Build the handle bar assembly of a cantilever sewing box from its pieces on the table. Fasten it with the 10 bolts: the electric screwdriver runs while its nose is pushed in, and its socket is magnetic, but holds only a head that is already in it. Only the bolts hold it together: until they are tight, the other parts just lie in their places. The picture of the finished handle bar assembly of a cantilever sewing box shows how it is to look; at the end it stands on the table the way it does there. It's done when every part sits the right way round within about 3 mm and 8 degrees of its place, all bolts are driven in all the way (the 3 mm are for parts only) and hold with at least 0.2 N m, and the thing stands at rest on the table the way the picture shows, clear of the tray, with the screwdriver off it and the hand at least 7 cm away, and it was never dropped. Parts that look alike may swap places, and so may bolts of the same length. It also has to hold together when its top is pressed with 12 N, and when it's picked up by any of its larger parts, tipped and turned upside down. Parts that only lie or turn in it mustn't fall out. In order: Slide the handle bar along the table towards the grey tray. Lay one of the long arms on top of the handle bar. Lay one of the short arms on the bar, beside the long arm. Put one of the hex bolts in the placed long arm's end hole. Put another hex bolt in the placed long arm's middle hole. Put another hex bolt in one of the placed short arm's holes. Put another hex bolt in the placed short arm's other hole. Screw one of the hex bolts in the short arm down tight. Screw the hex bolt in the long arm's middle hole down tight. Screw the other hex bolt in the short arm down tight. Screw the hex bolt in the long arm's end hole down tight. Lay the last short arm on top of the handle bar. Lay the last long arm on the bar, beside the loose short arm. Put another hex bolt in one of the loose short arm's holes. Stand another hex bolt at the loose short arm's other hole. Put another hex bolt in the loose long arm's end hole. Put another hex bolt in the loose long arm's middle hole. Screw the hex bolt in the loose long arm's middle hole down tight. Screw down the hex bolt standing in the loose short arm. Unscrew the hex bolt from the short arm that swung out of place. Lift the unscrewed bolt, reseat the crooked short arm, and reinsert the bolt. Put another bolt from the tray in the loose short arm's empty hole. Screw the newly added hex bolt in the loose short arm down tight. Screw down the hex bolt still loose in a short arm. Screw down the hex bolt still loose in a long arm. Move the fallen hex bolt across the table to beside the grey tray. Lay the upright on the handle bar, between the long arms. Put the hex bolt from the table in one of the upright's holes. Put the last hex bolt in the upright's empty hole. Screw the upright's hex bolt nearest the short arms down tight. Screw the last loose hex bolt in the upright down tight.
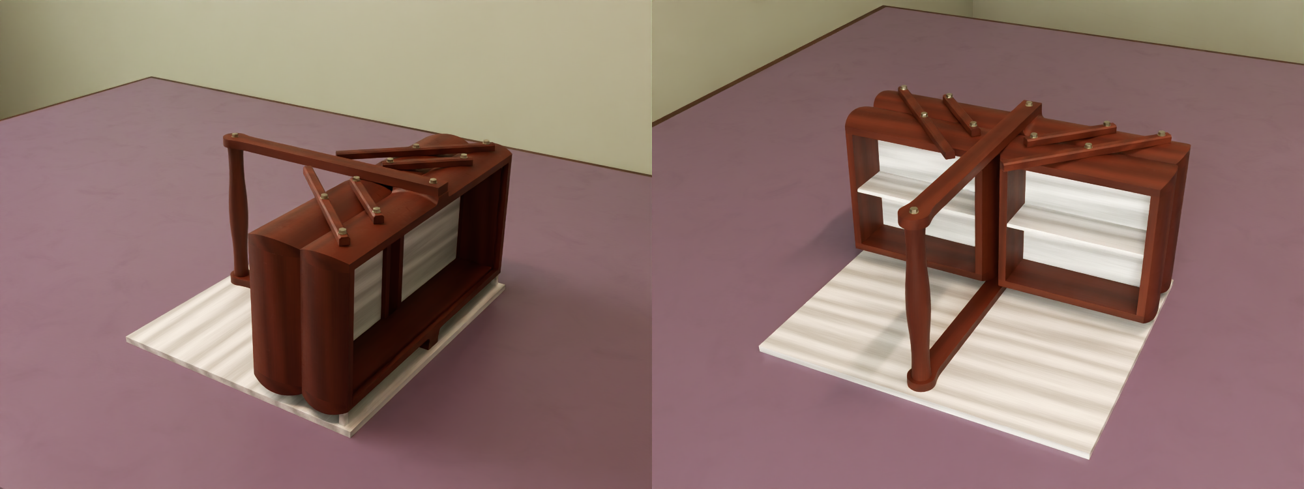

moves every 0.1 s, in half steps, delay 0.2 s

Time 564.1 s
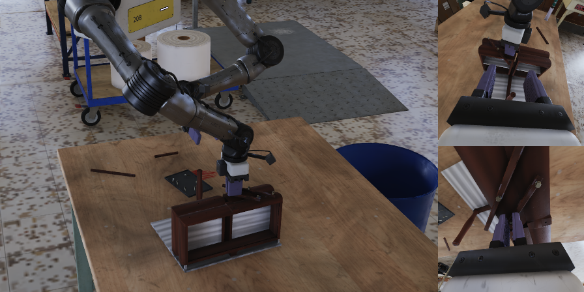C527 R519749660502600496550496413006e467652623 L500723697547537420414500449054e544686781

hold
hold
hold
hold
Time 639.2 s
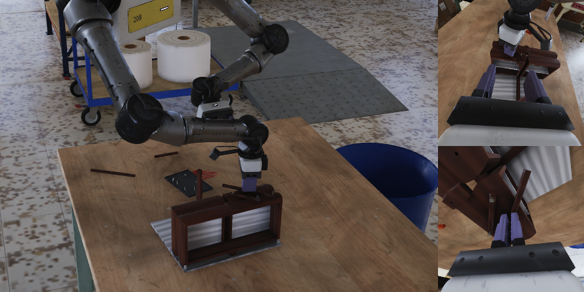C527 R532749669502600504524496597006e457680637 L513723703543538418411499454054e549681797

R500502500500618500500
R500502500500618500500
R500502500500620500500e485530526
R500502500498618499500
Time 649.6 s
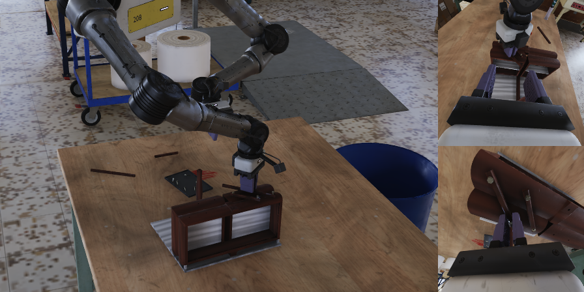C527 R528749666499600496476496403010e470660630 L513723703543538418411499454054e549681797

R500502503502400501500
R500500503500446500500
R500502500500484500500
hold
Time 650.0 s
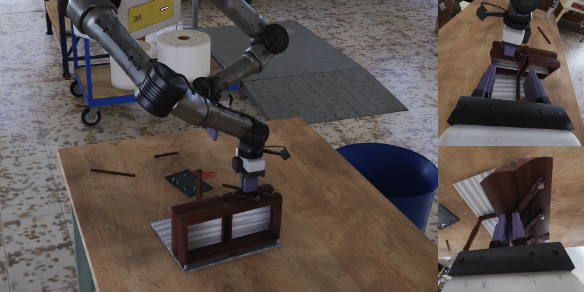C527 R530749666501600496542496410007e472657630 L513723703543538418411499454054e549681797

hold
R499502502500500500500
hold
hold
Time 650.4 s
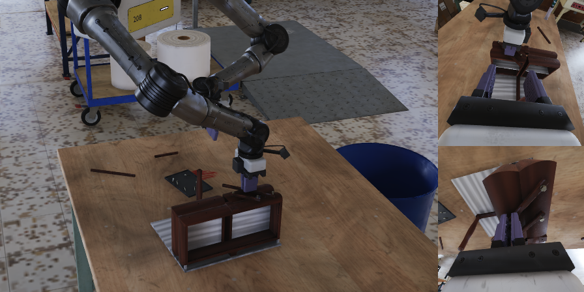C527 R530749666501600496543496410006e472657630 L513723703543538418411499454054e549681797

hold
hold
hold
hold
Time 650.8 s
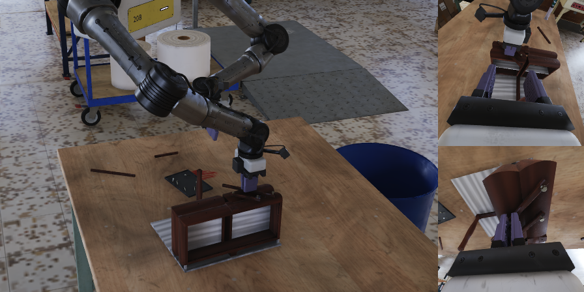C527 R530749666501600496543496410006e472657630 L513723703543538418411499454054e549681797

R499502502500528500500
R499504502500574500500
R500504500502608501500e489518501
R500504500502618501500
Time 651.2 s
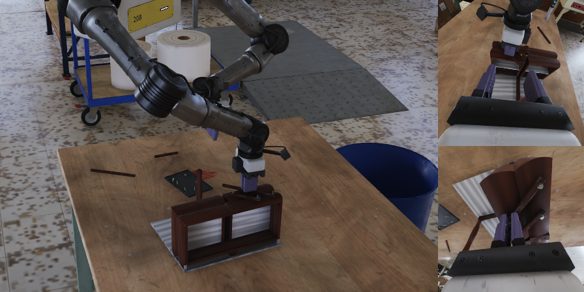C527 R529749666500600496509496400006e471658630 L513723703543538418411499454054e549681797

R499504502500620500500
R499504502500620500500
R500502500500620500500
R499502502500620500500e486522504
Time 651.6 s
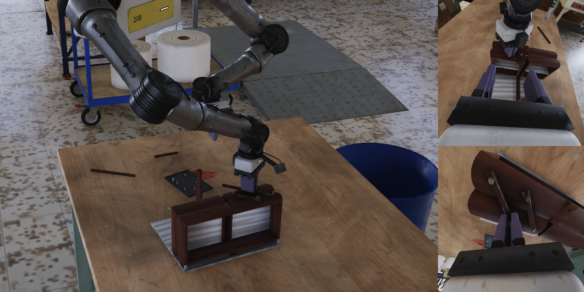C527 R528749667497600498428497430006e468663630 L513723703543538418411499454054e549682797

R499502502500620500500
R499502502500620500500
R499502502500620500500
R500502500502620501500e485524508
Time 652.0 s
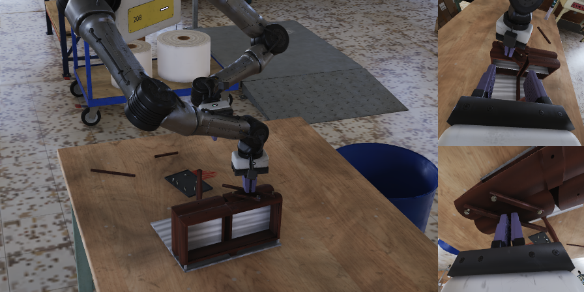C527 R529749669497600501401497513006e464668631 L513723703543538418411499454054e549682797

R500502500502620501500
R500502500500618500500
R500502500500618500500
R500502500500620500500
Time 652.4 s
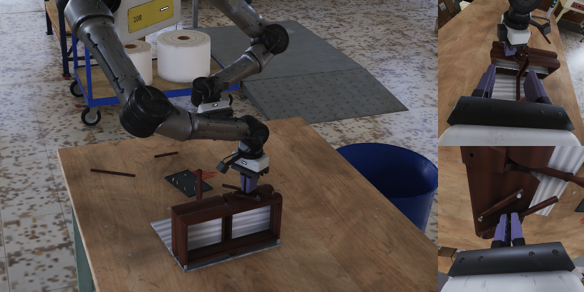C527 R530749669498600504439496579006e461674633 L513723703543538418411499454054e549682797

R500502500500620500500e484526515
R500502500500618500500
R500502500500618500500
R500502500500620500500
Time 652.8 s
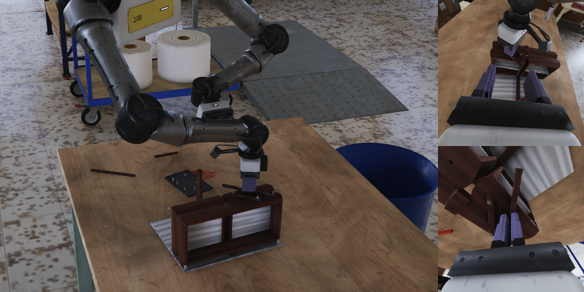C527 R532749669502600504534496594006e457680637 L513723703543538418411499454054e549681797

R500502500500620500500e483530522
R500502500500620500500
R500502500498618499500
R500502500500618500500e486528531
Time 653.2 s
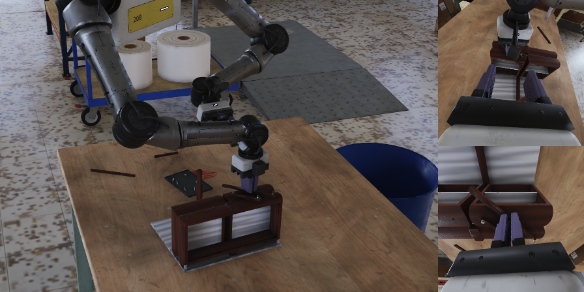C527 R532749667504600501595496532006e454687642 L513723703543538418411499454054e549682797

R498502499500620500500
R500502500500620500500
R500502500500618500500e488530540
R500502500500618500500
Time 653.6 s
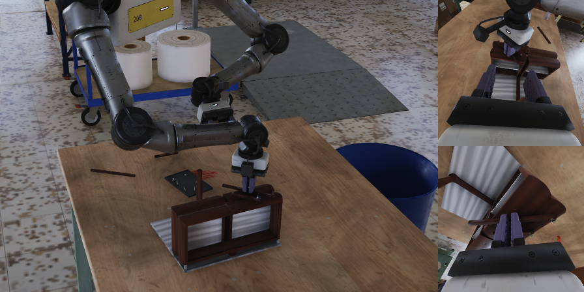C527 R531749666503600498584496446006e451694650 L513723703543538418411499454054e549681797

R498502499499566502515
R497500500499472502504
R498500499498404499500
R498500499500380500500
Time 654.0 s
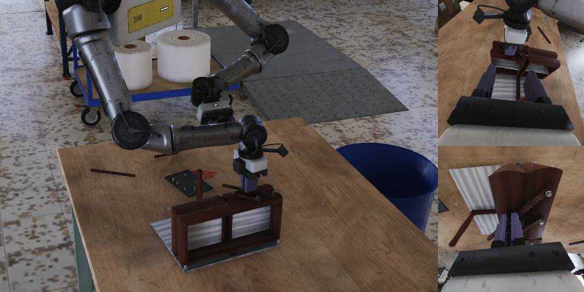C527 R531749665502600497565496424006e450697654 L513723703543538418411499454054e549682797

R500500500500378500500
R502500501500380500500
R500500500500380500500e516466464
R500500500502380501500
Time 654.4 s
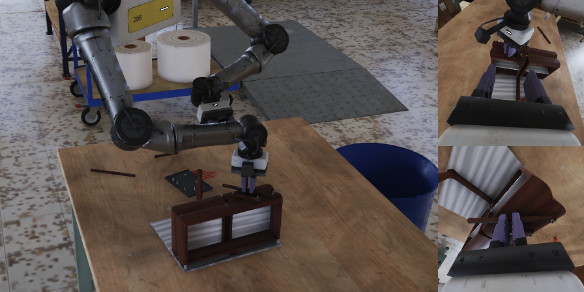C527 R532749666505600499600495504010e452691646 L513723703543538418411499454054e549682797

R501500498502382501500
R500500500500382500500
R499500502500382500500e517468472
R499500502500380500500
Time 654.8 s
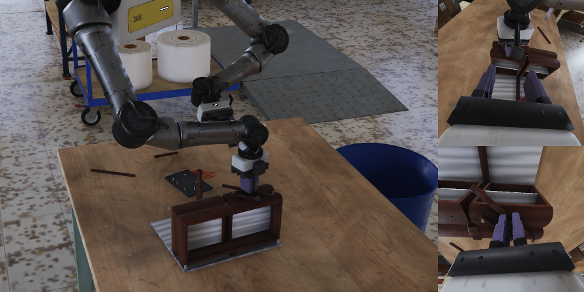C527 R532749668503600503559496581010e455684640 L513723703543538418411499454054e549681797

R500500500500380500500
R502500501500380500500
R502500501500382500500
R500502500500382500500e520468486
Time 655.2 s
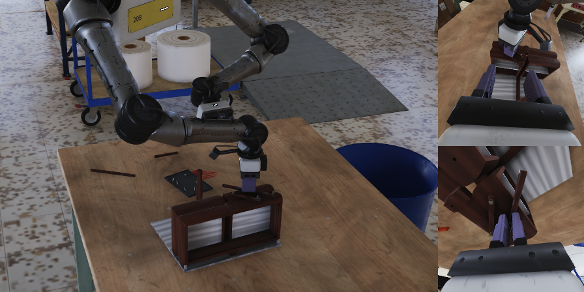C527 R530749669500600504463496593010e458678635 L513723703543538418411499454054e549682797

R498502499500380500500
R500502500500380500500
R500502500500382500500
R500502500500382500500
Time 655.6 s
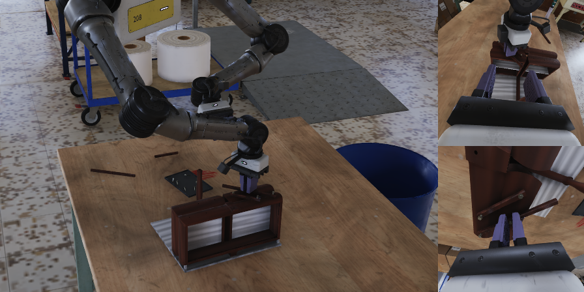C527 R529749669497600503408497540010e462671632 L513723703543538418411499454054e549681797

R500502500499380502500
R499502502499380502500e521470494
R499502502500380500500
R500500500502380501500
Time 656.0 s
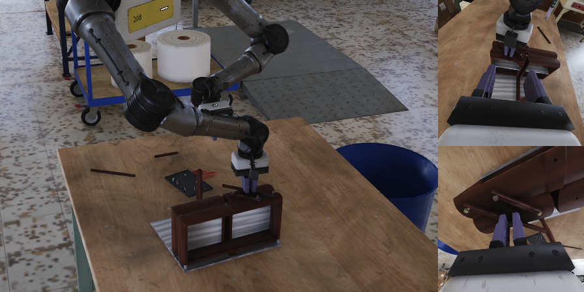C527 R528749667496600499412496454010e466665631 L513723703543538418411499454054e549681797

R499500502502380501500
R500500500500380500500
R500500500500380500490e518476500
R502500501500382500500
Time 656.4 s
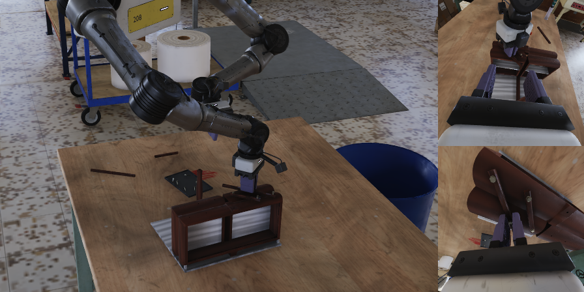C527 R529749666499600496493496400010e470661630 L513723703543538418411499454054e549681797

R500500503501408498500
R499500502500454500500
hold
hold
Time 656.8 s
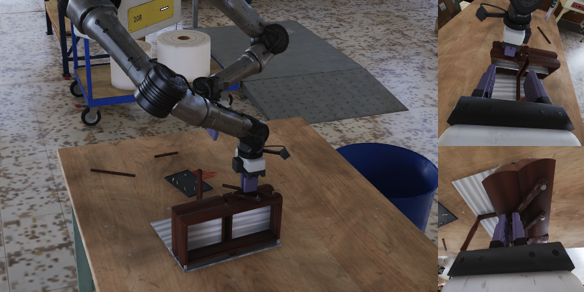C527 R530749665502600496544496411006e472657630 L513723703543538418411499454054e549681797

hold
hold
hold
hold
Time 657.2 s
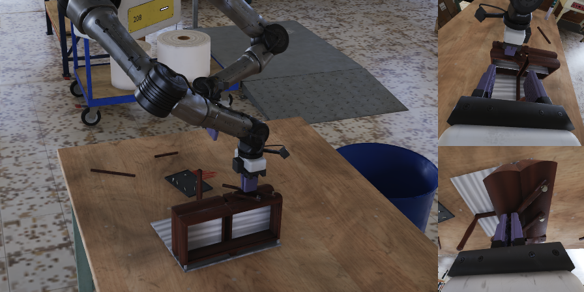C527 R530749665501600496545496411006e472657630 L513723703543538418411499454054e549681797

hold
hold
hold
R499500502502506501500
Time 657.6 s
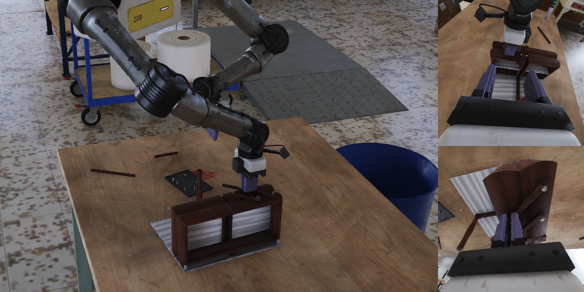C527 R530749665501600496545496411006e472657630 L513723703543538418411499454054e549681797

R499502502502544501500
R499502502500590500500e490514499
R499502502500614500500
R499502502500620500500
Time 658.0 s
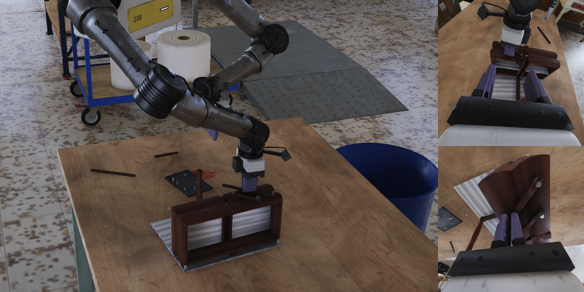C527 R529749666500600496513496401006e471659630 L513723703543538418411499454054e549682797

R499502502500620500500
R500502500500620500500e485520502
R498502499500620500500
R498502499500620500500
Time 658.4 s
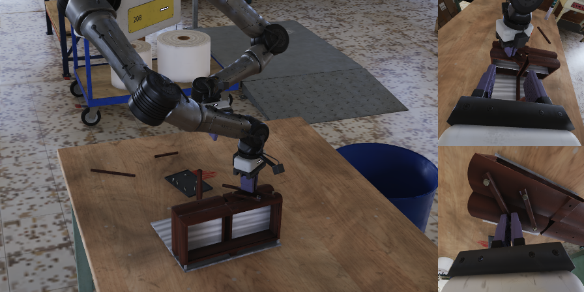C527 R528749667497600498423496437006e468664630 L513722703543538418411499454054e549681797

R498502499500620500500
R498502499500618500500e485524505
R498502499500618500500
R498502499500620500500
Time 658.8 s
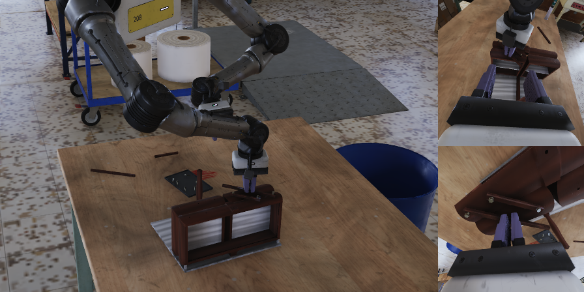C527 R529749669497600502402497520006e464669631 L513723703543538418411499454054e549682797

R498502499500620500500
R498502499500618500500e485526514
R498502499500618500500
R498502499502620501500
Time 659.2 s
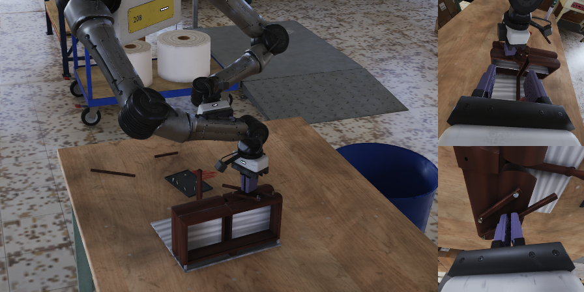C527 R530749669499600504445496583006e460675634 L513723703543538418411499454054e549681797

R498502499502620501500
R498502499499618502500e487528518
R498502499500618500500
R498502499500620500500
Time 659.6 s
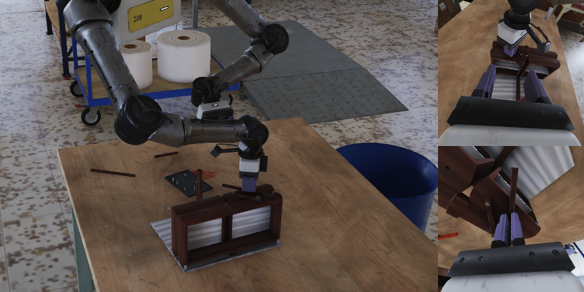C527 R532749668503600503541496591006e456681638 L513723703543538418411499454054e549682797

R498502499500620500500
R498502499500618500500e487528526
R500502500500618500500
R500502500499620502500
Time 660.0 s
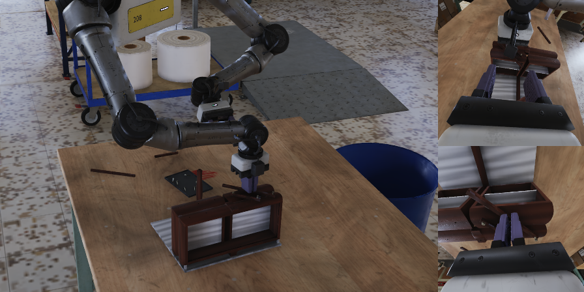C527 R532749667505600501593495535006e453688643 L513723703543538418411499454054e549682797

R498502499499620502500e487528536
R497502500500618500500
R498502499500618500500
R498502499500608500514e493526539
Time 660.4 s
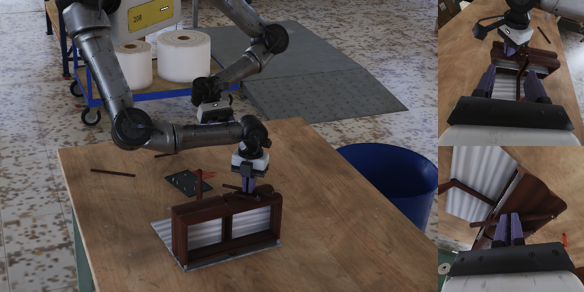C527 R531749666503600498586496449006e450694651 L513723703543538418411499454054e549681797

R499502502497530500504
R499500502497438500500
R500500500500390500500e510472455
R503500500502378501500
